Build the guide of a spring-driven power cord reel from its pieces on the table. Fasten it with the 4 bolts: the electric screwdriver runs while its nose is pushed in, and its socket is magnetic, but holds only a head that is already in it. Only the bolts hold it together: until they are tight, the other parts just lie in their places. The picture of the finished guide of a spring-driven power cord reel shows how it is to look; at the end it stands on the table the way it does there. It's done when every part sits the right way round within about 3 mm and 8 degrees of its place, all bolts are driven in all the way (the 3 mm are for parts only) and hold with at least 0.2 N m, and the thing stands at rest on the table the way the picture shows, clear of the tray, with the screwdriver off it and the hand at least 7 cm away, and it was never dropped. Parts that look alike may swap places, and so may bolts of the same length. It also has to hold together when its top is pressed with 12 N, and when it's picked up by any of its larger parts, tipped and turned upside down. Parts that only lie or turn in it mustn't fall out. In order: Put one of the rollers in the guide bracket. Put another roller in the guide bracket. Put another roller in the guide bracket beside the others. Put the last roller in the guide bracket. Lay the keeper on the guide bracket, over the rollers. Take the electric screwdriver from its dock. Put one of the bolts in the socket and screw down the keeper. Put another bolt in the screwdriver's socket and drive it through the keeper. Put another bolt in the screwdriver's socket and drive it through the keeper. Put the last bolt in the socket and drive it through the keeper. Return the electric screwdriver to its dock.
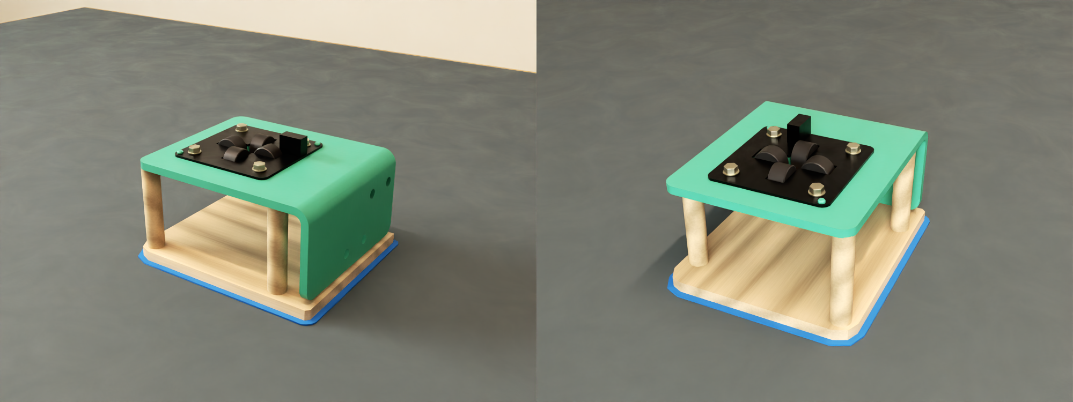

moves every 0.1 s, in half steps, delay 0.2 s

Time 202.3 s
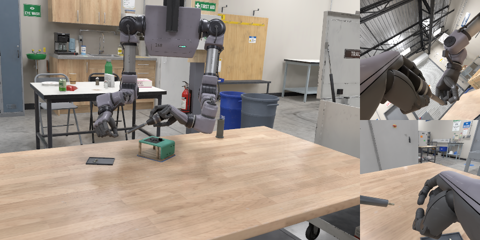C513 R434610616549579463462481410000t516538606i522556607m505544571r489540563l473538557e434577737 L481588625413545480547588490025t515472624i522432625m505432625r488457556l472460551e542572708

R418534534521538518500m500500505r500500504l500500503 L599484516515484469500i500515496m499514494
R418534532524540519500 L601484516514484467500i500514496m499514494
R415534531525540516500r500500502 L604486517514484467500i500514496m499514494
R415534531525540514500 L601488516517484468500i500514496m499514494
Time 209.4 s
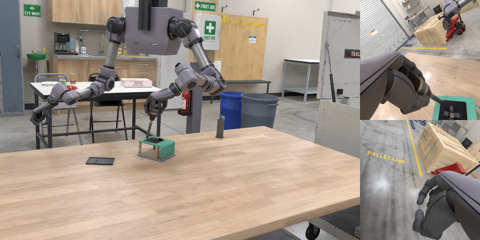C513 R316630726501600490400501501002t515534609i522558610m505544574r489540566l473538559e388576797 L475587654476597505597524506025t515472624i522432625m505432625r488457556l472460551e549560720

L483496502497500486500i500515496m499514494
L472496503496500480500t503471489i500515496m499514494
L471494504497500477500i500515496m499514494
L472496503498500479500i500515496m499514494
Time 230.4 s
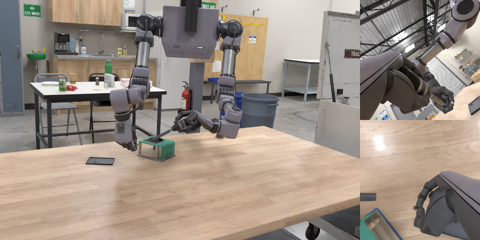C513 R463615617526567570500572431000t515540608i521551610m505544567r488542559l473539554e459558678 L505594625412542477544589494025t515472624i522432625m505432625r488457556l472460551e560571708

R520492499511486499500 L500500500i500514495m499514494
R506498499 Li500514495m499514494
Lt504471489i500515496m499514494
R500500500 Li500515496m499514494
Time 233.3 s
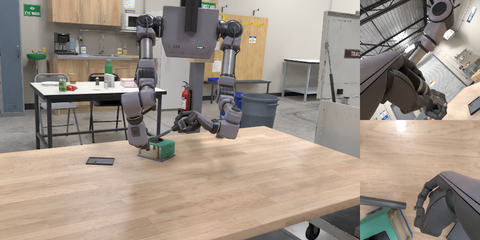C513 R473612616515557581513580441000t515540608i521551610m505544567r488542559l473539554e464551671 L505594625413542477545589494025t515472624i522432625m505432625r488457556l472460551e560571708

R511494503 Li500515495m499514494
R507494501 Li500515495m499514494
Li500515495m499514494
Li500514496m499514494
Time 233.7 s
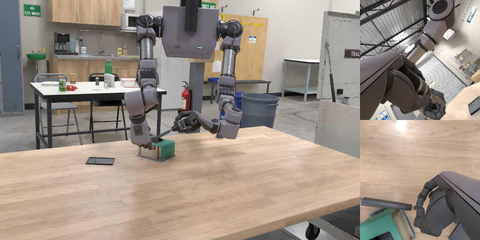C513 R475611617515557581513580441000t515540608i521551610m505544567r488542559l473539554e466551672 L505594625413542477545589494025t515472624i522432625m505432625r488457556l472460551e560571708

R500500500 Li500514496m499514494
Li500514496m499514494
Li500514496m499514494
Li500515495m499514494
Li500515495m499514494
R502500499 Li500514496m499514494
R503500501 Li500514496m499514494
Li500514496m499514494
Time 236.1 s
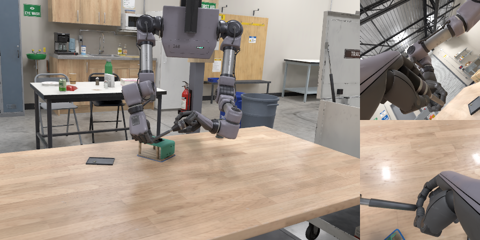C513 R477610616543584533500537407000t516540608i521551610m505544567r488542559l473539554e461572703 L505594625413543477545589494025t515472624i522432625m505432625r488457556l472460551e560571708

R499500503473516492500 Li500514496m499514494
R499500503473516492500 Li500514496m499514494
R499500503470516491500 Li500514496m499514494
R500502504470516491500 Li500514496m499514494
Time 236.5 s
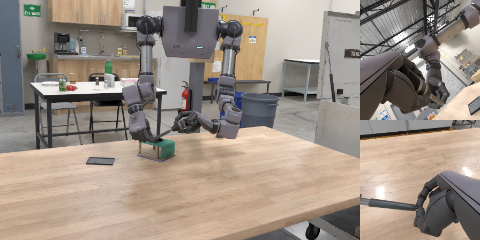C513 R477610616550586511490518402000t516540608i521551610m505544567r488542559l473539554e461576715 L505594625413542477545589494025t515472624i522432625m505432625r488457556l472460551e560571708

R500502504471514493500 Li500514496m499514494
R501502502471514493500 Li500514496m499514494
R499500503472516490500 Li500514496m499514494
R499500503480512492500 Li500514496m499514494
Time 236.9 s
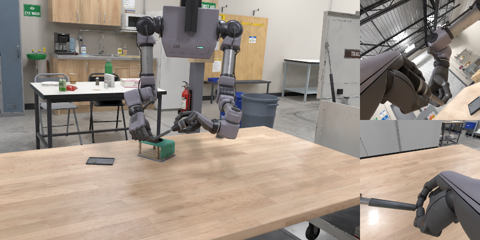C513 R477610616555582487480498402000t516540608i521551610m505544567r488542559l473539554e462577727 L505594625413542477545589494025t515472624i522432625m505432625r488457556l472460551e560571708

R500500500489506497500 Li500515496m499514494
Li500515496m499514494
R503500496500500500500 Li500514496m499514494
R501502497 Li500514496m499514494
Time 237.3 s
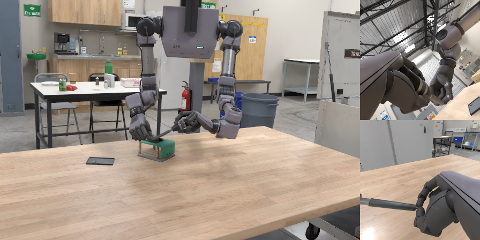C513 R477610616557579476475489404000t515540608i521551610m505544567r488542559l473539554e463577732 L505594625412542477545589494025t515472624i522432625m505432625r488457556l472460551e560571708

R497502499 Li500514495m499514494
R496502500 Li500514496m499514494
R496502500 Li500514496m499514494
Li500514496m499514494
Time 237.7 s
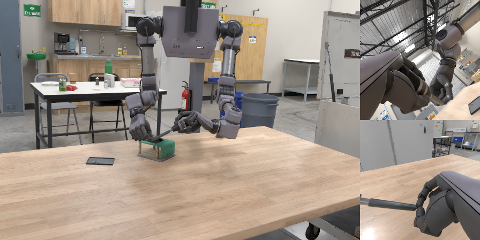C513 R477610616557579476475489404000t516540608i521551610m505544567r488542559l473539554e462577732 L505594625413542476545589494025t515472624i522432625m505432625r488457556l472460551e560571708

Li500514496m499514494
Li500514496m499514494
Li500514496m499514494
Li500514496m499514494
R502500499 Li500514496m499514494
Rt500501500i500498499 Li500514496m499514494
Rt500499500i500501500 Li500514496m499514494
Li500514496m499514494
Rt500499500i500501500 Li500514496m499514494
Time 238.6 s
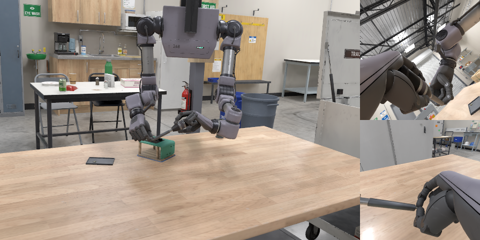C513 R477610616557579476475489404000t516539608i521552610m505544567r488542559l473539554e462577732 L505594625413543477545589494025t515472624i522432625m505432625r488457556l472460551e560571708

Rt500498500i500501500 Li500514496m499514494
Rt500497500i500503500 Li500514496m499514494
Rt500494500i500507500m500500501r500500501l500500501 Li500514496m499514494
Rt500493500i501509500m500500504r500499504l500499503 Li500514496m499514494
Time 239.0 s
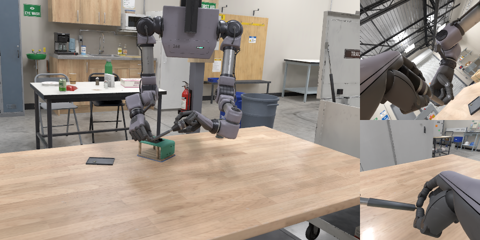C513 R476610616557579476475489404000t515537608i521553610m505544567r488542559l473539554e462577732 L505594625413543477545589494025t515472624i522432625m505432625r488457556l472460551e560571708

Rt500495500m500500505r500499505l500499504 Li500514496m499514494
Rm500500505r500499505l500499504 Li500514496m499514494
Rm500500504r500499503 Li500514496m499514494
Rl500500502 Li500514496m499514494
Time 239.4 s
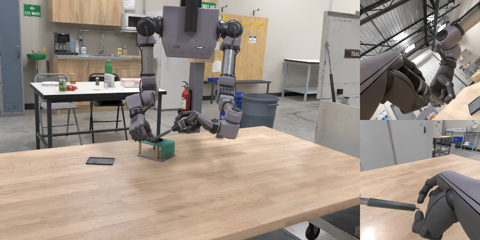C513 R477610616557579476475489404007t515531608i522562610m505544572r489541564l473538557e462577732 L505594625413542477545589494025t515472624i522432625m505432625r488457556l472460551e560571708

Li500514496m499514494
Li500514496m499514494
R497502499 Li500514496m499514494
R493504499 Li500514496m499514494
R485508497 Li500514496m499514494
R479510495r500500501 Li500514496m499514494
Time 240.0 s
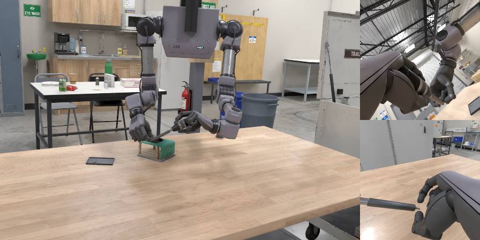C513 R476611616557579476475489404007t515531608i522562610m505543574r489540566l473538559e462577731 L505594625413542477545589494025t515472624i522432625m505432625r488457556l472460551e560571708

R484506495 Li500514496m499514494
R494502497 Li500514496m499514494
Li500514496m499514494
R500500500 Lt504471489i500514496m499514494
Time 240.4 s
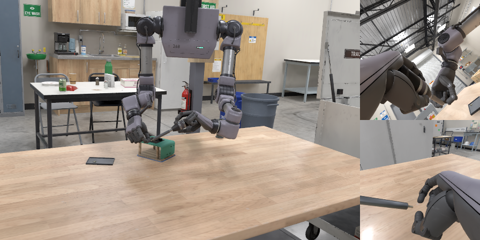C513 R473612615557579476475489404007t515531608i522562610m505543574r489540566l473538559e458577731 L505594625413542477545589494025t515472624i522432625m505432625r488457556l472460551e560571708

Li500514496m499514494
Li500514496m499514494
Li500514496m499514494
Li500514496m499514494
Li500514496m499514494
Li500514496m499514494
Li500514496m499514494
R499500498t500503500i500497500 L502498499i500514496m499514494
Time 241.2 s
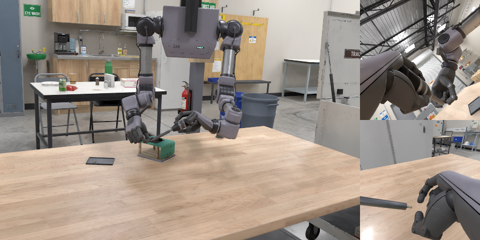C513 R473612615557579476475489404007t515531608i522562610m505543574r489540566l473538559e458577731 L505594625413542477545589494025t515472624i522432625m505432625r488457556l472460551e560571708

R496502497t500502499i500498499r500500499 L507496501i500514496m499514494
R486508499501502502500t501504498i500496498m500500498r500500497l500500498 L515492503i500514496m499514494
R470514500503508505500t501506497i500494497m500500497 L529488507503498496500i500514496m499514494
R451520501507516512500m500500497r500500497l500500497 L545484512504496491500i500514496m499514494
R431524507510524519500t500504499m500500497r500500497 L564484518505492484500i500514496m499514494
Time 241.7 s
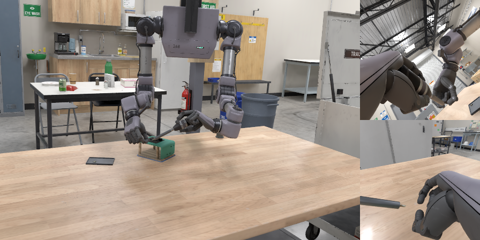C513 R469614614555580476473490404001t516535607i522558608m505544572r489540564l473538558e456577731 L508593626413544477546589495025t515472624i522432625m505432625r488457556l472460551e562572710

R417528510515532524500t500503500i500498500m500500497r500500497l500500498 L580482523508490477500i500514496m499514494
R409532512521538527500t499496503i500504503m500500504r500500504l500500503 L591482527513486473500i500514496m499514494
R404534510524542528500 L596480528515484472500i500514496m499514494
R404534510526542527500 L598480527516484471500i500514496m499514494
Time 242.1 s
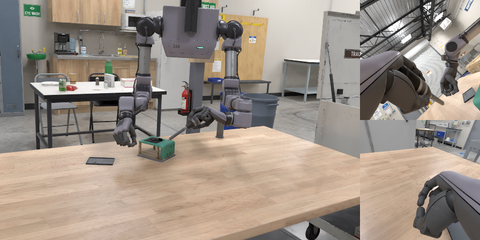C513 R452620617536590476454495411000t516539606i522555607m505543570r489540562l473538556e453577731 L525590630423558474560580504025t515472624i522432625m505432625r488457556l472460551e572575721

R408534510525540525500m500500501l500500501 L595480526516484471500i500514496m499514494
R412532508527538524500 L598482527518484470500i500514496m499514494
R427526507524532519500 L598482527519484472500i500514496m499514494
R447518503517522511500 L596482524520484474500i500514496m499514494
